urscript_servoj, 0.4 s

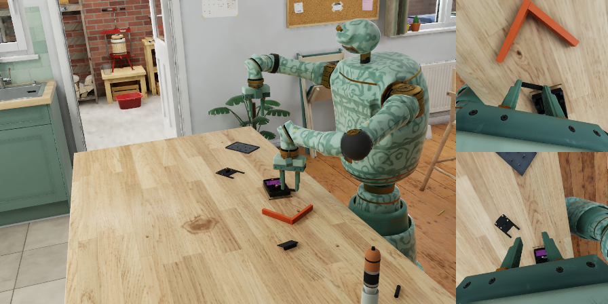R joints 113 59 -88 116 143 -122 16, 445 -269 1011, 0 -1 -100, -100 9 0, 40. L joints 89 30 -92 106 109 -103 -21, 462 102 831, 0 1 -100, 77 -64 -1, 42. Torso joints 257. Base. Camera 1084 1467 1566, -26 -89 -37, -95 30 -6
servoj([1.9680, 1.0286, -1.5328, 2.0318, 2.4904, -2.1270, 0.2733]) # right
rq_move(162) # right
servoj([1.5470, 0.5235, -1.6116, 1.8458, 1.9039, -1.7906, -0.3656]) # left
rq_move(158) # left
set_torso([0.257])
set_base([0.000, 0.000, 0.0000])

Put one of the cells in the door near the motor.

servoj([1.5907, 0.3122, -1.6651, 1.6696, 1.9188, -1.7327, 0.1195]) # left
rq_move(182) # left
